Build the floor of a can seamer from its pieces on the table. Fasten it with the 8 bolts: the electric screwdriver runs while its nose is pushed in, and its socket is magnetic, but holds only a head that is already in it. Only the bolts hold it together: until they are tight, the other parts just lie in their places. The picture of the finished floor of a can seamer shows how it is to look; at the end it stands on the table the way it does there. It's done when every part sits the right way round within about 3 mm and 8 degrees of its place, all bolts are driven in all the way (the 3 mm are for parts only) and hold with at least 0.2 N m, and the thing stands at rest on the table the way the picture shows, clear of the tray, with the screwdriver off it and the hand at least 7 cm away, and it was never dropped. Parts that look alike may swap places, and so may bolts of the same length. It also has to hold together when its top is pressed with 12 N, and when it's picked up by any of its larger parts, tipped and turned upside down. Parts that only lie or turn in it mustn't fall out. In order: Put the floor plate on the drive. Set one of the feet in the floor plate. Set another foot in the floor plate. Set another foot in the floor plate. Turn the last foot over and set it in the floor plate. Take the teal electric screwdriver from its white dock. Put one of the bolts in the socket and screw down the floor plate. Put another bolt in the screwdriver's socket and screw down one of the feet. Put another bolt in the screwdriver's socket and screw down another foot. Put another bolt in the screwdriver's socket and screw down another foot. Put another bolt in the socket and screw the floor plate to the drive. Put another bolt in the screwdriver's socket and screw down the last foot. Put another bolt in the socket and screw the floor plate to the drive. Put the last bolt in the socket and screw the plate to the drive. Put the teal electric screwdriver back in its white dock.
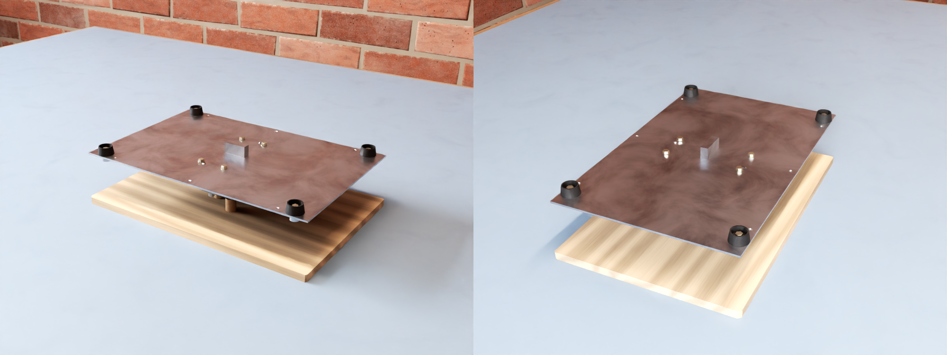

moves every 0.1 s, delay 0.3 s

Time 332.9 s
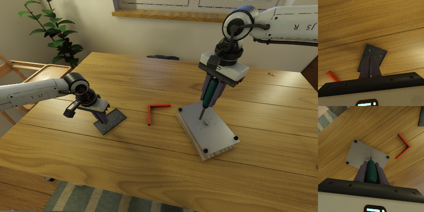C550 R544599334499600500438500579031e599519284 L428644340502600509403499525007e382553280

hold
hold
hold
hold
hold
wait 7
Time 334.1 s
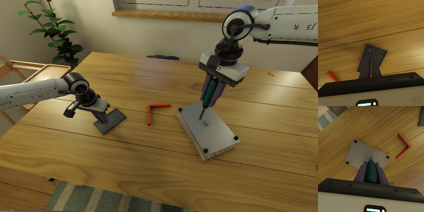C550 R544599334499600500438500579031e599519284 L428644340502600509403499525007e382553280

hold
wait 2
R499502500 L500502498
R498509500 L499509494499500500500
R498514500 L498515492e501502500
R499513499 L499515494499499500500
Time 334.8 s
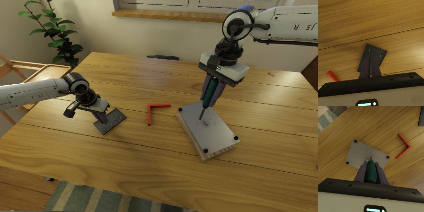C550 R544599334499600500438500579031e599519284 L429644340502600509403499525007e382554280

R500508499 L500512496
R500505499 L500509498
R500503500 L499506500500500500493
R500503501
R500502501
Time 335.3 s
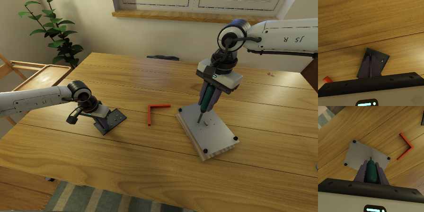C550 R543606334499600500438500579031e598522285 L428652337501600507403500524007e382556279

R500502501
R500503500
R500503500
hold
R500503500
